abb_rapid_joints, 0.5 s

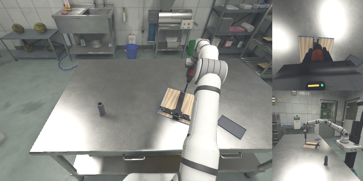R joints 18 57 47 0 76 -3, 749 -224 176, 0 0 -100, -27 -96 0, 36. Torso joints 455. Base. Head 0 43. Camera 6 151 731, 73 1 -69, 1 -100 0
MoveAbsJ [18.1,57.1,46.7,0.1,76.2,-2.6], vmax, fine, tool0;
g_MoveTo 35.6;
Set_torso [455.0];
Set_base [0.0,0.0,0.0];
Set_head [0.5,43.3];

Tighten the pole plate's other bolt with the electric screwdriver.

MoveAbsJ [18.0,57.5,46.4,-0.2,76.3,-2.4], vmax, fine, tool0;
g_MoveTo 0.0;
Set_base [-0.1,0.0,0.0];
